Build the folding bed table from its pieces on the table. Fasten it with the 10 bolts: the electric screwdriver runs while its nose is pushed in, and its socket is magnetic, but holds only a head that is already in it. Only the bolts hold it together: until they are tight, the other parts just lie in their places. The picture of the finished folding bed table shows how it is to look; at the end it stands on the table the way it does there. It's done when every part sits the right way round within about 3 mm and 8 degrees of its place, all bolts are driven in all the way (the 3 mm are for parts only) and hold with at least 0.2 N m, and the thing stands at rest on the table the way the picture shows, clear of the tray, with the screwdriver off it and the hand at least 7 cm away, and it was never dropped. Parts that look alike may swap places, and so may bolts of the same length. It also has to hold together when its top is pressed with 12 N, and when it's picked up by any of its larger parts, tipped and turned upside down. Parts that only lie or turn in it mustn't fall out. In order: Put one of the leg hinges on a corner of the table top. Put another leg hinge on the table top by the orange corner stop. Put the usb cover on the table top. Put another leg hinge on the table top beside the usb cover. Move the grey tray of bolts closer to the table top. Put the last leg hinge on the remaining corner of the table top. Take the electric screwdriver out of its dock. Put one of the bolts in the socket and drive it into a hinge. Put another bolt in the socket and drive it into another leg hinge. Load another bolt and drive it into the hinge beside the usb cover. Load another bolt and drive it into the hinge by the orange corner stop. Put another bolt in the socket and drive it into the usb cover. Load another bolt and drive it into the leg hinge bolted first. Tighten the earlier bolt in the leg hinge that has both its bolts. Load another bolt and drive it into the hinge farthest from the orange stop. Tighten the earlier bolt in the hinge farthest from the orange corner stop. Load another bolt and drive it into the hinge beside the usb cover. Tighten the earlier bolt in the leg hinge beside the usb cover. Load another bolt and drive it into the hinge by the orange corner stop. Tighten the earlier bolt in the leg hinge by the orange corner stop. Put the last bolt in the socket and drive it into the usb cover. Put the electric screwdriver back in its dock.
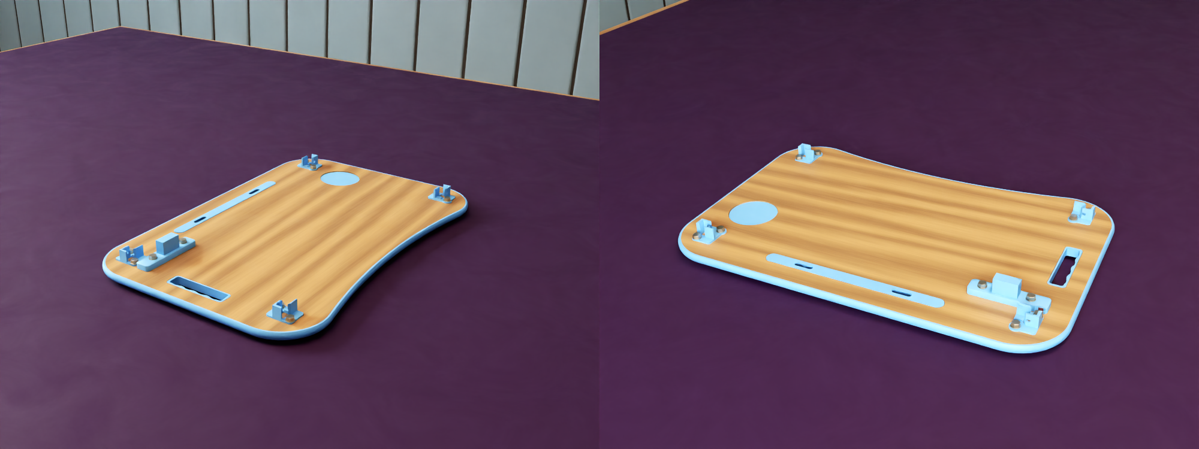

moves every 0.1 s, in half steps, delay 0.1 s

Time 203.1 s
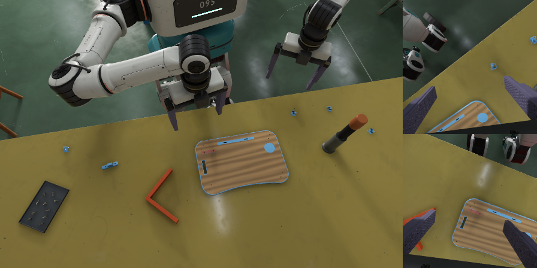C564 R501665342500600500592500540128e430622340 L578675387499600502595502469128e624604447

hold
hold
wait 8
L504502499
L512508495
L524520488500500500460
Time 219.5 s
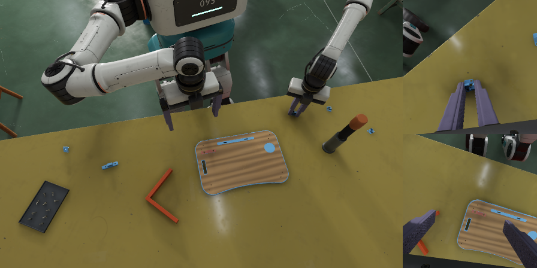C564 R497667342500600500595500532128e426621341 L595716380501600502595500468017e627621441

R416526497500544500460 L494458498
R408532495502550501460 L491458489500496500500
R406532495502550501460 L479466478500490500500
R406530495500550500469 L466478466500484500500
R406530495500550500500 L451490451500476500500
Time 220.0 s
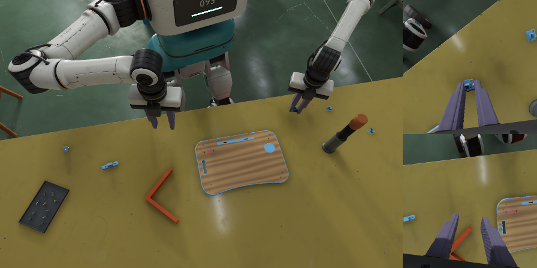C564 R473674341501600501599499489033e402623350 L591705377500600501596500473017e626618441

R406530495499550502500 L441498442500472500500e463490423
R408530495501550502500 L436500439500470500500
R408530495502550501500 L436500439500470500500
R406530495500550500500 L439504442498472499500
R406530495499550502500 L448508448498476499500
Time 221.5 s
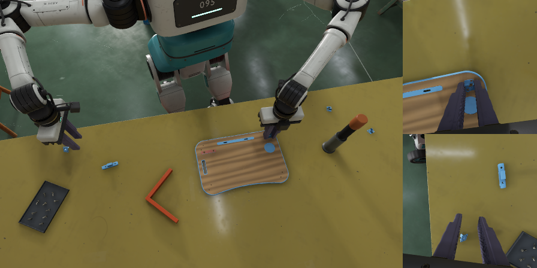C564 R396699336502600500501500400031e365628404 L566712353500600502599500513017e607620410

R421532495499544502500e498502516
R435534496499536502500
R457536498499522502500
R475532499499512502500
R490524497
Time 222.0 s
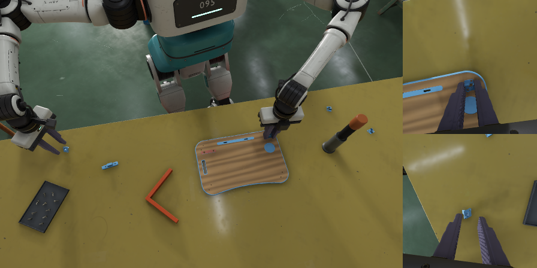C564 R378709335501600500469500405031e365627408 L566712353500600502599500513017e607620410

R498514499
R502506501
hold
hold
hold
hold
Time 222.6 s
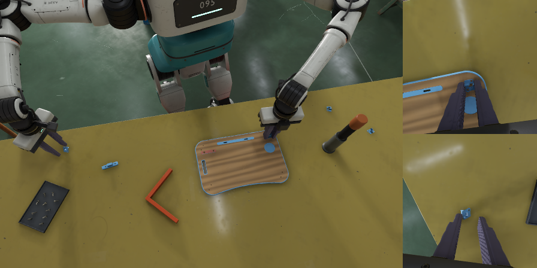C564 R378711335500600500468500405031e365627407 L566712353500600502599500513017e607620410

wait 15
L502504499
L507506498
L504508499
L502506499
L501506498
L500504500
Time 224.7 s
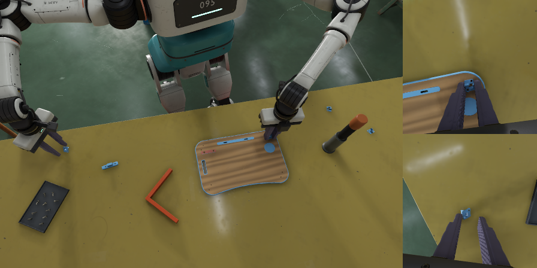C564 R378711335500600500468500405031e365627407 L567714352500600502599500513017e608621410

hold
L500502500
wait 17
L500502500500500500514
L500502500500500500509
hold
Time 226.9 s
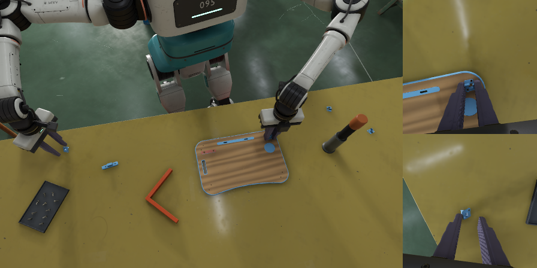C564 R378711335500600500468500405031e365627407 L567714352500600502599500513017e607621410

L500502500
hold
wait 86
R500500500500504500500 L500500500
R500500500500512500500 L500494500
R502498501500524500513 L500486500
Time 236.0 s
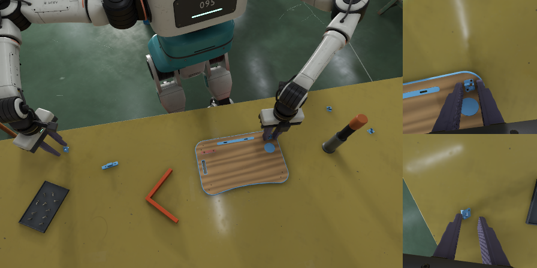C564 R378712335500600500467500406031e365627407 L567714352500600502599500513026e607621410

R504496501500536500500 L500478500
R503496503500548500500e498504506 L500472500
R505496504498560499500 L499472502
R505496504498568499500 L499476502
R505496504500568500500 L500482500
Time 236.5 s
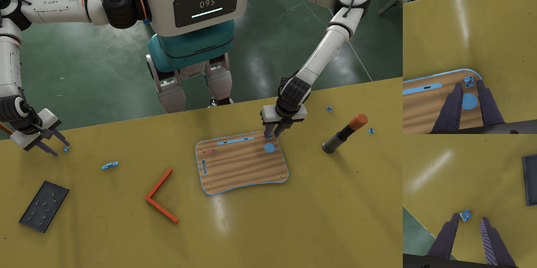C564 R379711336501600499434500425044e365627408 L567708352500600502599500513026e608618411

R505496504501568498500e499504502 L501490498
R505496504501568498500
R505496504500564500500
R506496502500556500500
R504498501500542500500 L500500500
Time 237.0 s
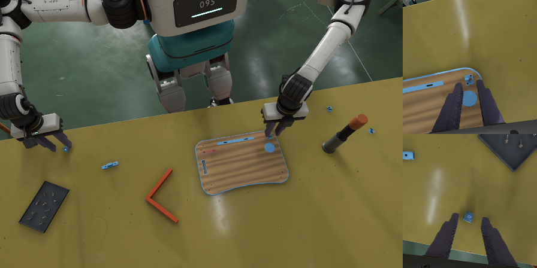C564 R380709337501600499402501480044e365627409 L567706352500600502599500513026e608617411

R502498501500528500500
R500498500500516500500
hold
hold
hold
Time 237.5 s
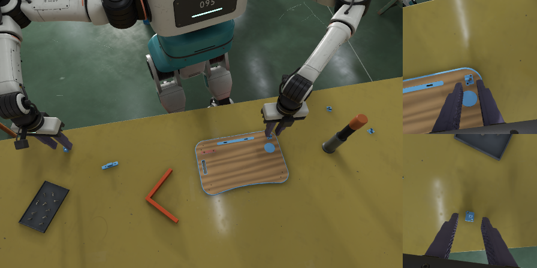C564 R380709337501600499400501504044e365626409 L567706352500600502599500513026e608617411

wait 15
R500500500500500500464
R501502504
R502502509
R500504515500502500500e498506514
R501504519
R500506521500502500500
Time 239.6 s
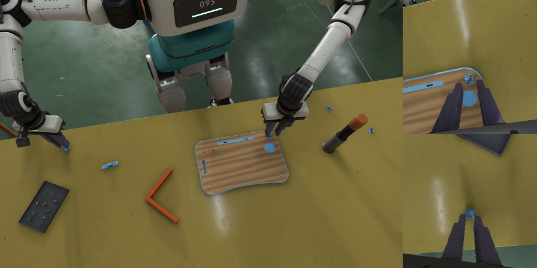C564 R381710339501600499400501504006e365627411 L567706352500600502599500513026e608617411

R501508519
R501512513500502500500
R501516504
R501514498
R500508494
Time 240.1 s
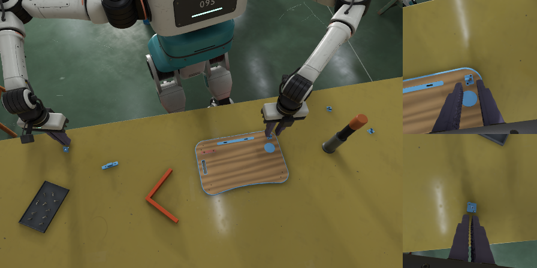C564 R381713342501600499400501506005e365627414 L567706352500600502599500513026e608617411

R500504492
R500500492
R500496492
R500494492
R500494492
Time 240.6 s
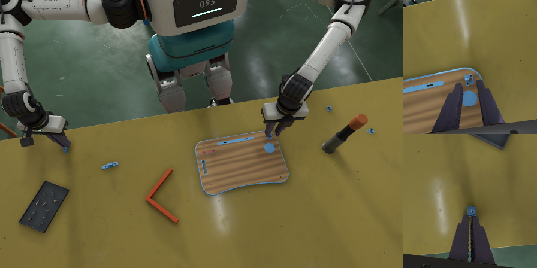C564 R381713340501600499400501506005e365627412 L567706352500600502599500513026e608617411

R499494489
R499496489
R500496492
R500498492
R499498489
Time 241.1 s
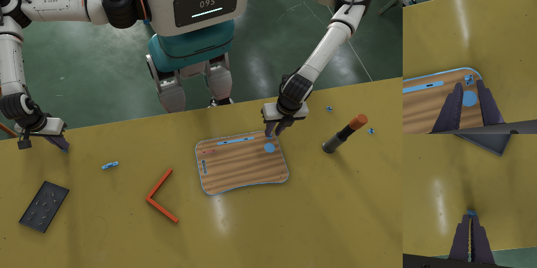C564 R381712338501600499400501506005e365627410 L567706352500600502599500513026e608617411

R499500489
R501500490
R499500489
R498500491500500500526
R500498492
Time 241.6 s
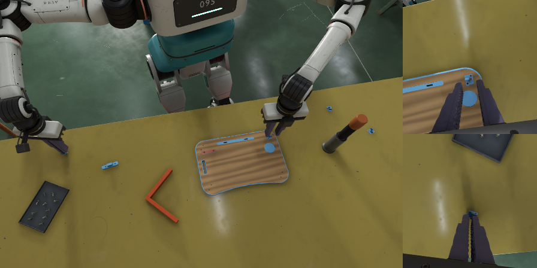C564 R380711335501600499400501506005e365627407 L567706352500600502599500513026e608617411

R500494492
R499496489
R499502489
R500504494
hold
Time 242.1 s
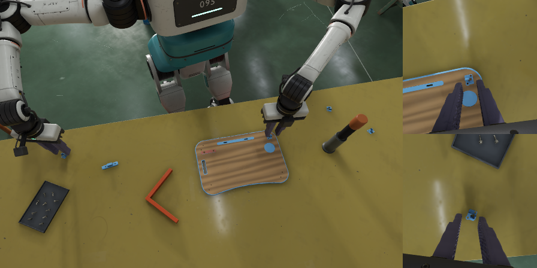C564 R380711332501600499400501506031e365627405 L567706352500600502599500513026e608617411

hold
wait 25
R500502500500506500500
R498506499500512500500
R498510499500520500500
R498512499500526500500
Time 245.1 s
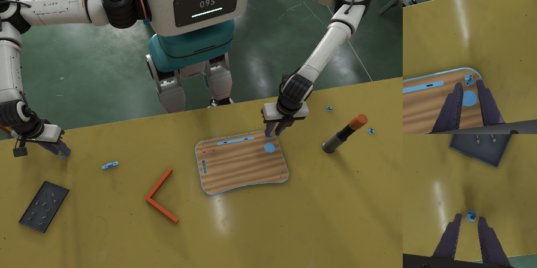C564 R380712332501600499400501510031e365627405 L567706352500600502599500513026e608617411

R500514500500524500500
R499516502500516500500
R500516500
R498514499500502500492
R500510500
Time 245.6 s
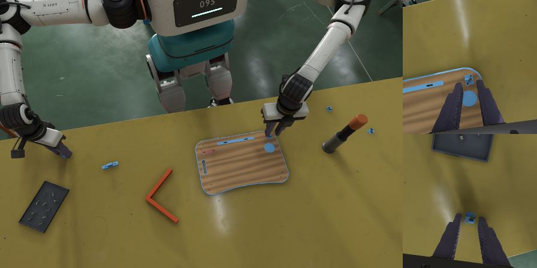C564 R380716333501600499404501527031e366627404 L567706352500600502599500513026e608617411

R500508500
hold
R504508501500498500495
Re499508502
R502508501500500500497
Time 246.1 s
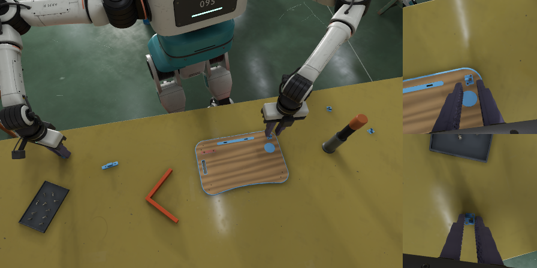C564 R380716332500600499404500527019e366627403 L567706352500600502599500513026e608617411

hold
R502508501500500500497
R502508501500500500497
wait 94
R502502501
R500494500
R500478500
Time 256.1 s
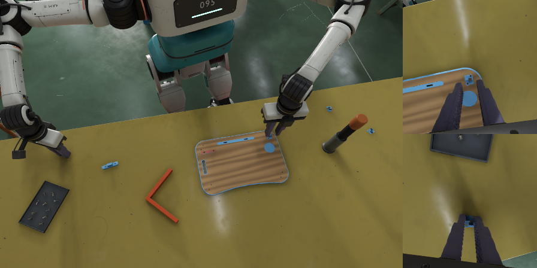C564 R380716332500600499404500527018e366628403 L567706352500600502599500513026e608617412

R502462501
R508456500
R516456496500498500500
R536466491501496498500
R558480485501494498500
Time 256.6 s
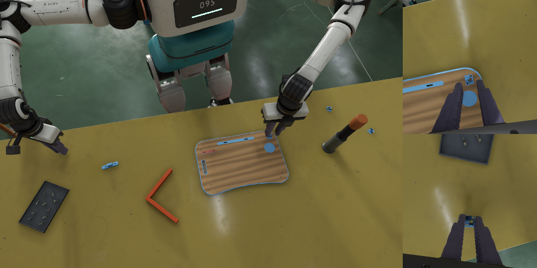C564 R382707332500600499404500526018e365627405 L567706352500600502599500513026e608617412

R578492482500494500500
R591498479500492500500
R598500477500492500500
R600500478500492500500
R600502478500492500500
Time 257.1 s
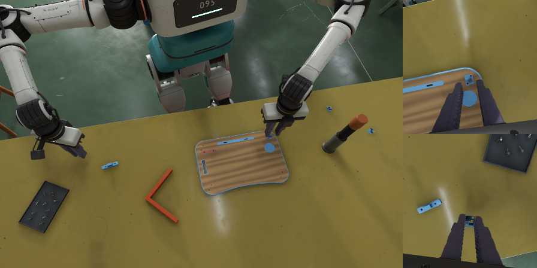C564 R403704327500600499402501520018e368628394 L567706352500600502599500513026e608617412

R598500477501492498500
R599500480501492498500e536504429
R599498480500490500500
R598500477500490500500e547502428
R598500477501492498500
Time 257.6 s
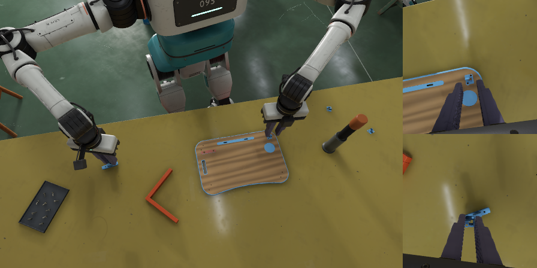C564 R430704322500600499401500512018e377630374 L567705352500600502599500513026e608616411

R598500477499492498500
R599502480498492499500e563502437
R599500480500492500500 Le501504502
R597500479500492500500e574500442
R597500479500492500500
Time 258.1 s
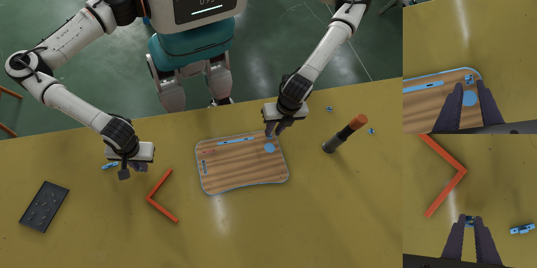C564 R457704316500600500400500504018e394632356 L567706352500600502599500513026e608616411

R600496478499492498500
R598504482499492498500
R597502479498492499500
R597500479498490499500
R600498478498490499500
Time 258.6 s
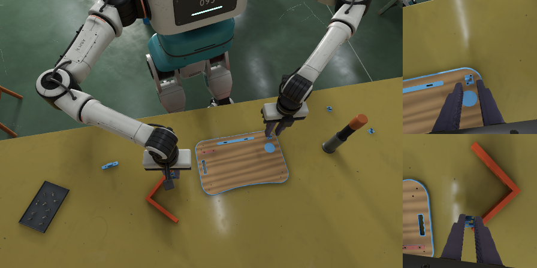C564 R484705310500600500400500497018e417633343 L567706352500600502599500513026e608616411

R597500479498492499500
R590502481499492498500
R573508483499494498500
R553518488498496499500
R531528492
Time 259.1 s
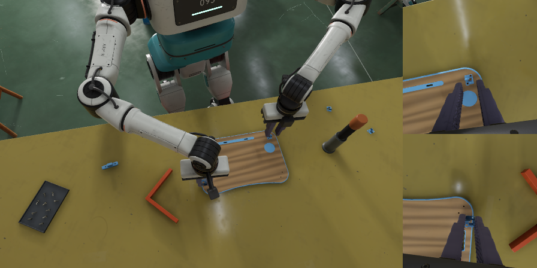C564 R509705305501600500401501489018e442634339 L567706352500600502599500513026e608616411

R514532495
R503524497
R500516500
R500508500
hold
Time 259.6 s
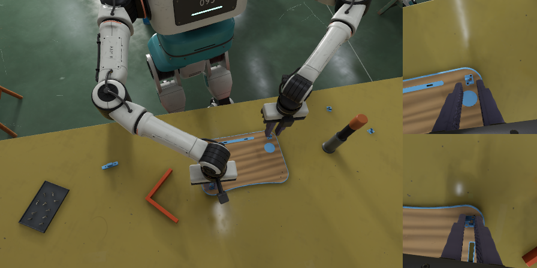C564 R513712304501600499401501488018e447637340 L567706352500600502599500513026e608616411

hold
hold
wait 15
R498504499
R496508499500498500500
R496508499
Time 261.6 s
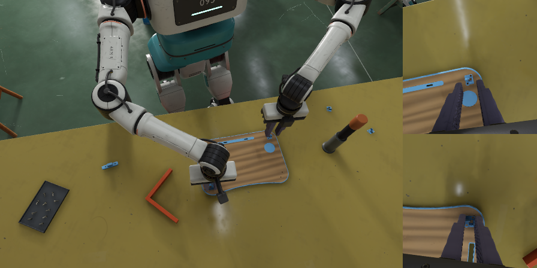C564 R513712304501600499401501488018e447637340 L567706352500600502599500513026e608616411

R498506499
R498506499
hold
R500502500
hold
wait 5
